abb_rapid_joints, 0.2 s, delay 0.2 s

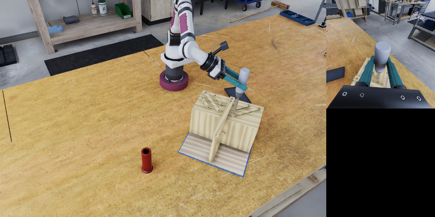R joints 27 25 92 47 78 49, 511 -29 329, 57 66 -48, 75 -66 -1, 33. Camera 1007 -669 880, -64 38 -67, 50 86 1
MoveAbsJ [27.1,25.2,92.2,46.5,77.8,49.5], vmax, fine, tool0;
g_MoveTo 32.8;

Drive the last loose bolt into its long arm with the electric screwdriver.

MoveAbsJ [27.0,25.4,92.4,46.7,77.5,49.3], vmax, fine, tool0;
g_MoveTo 0.0;
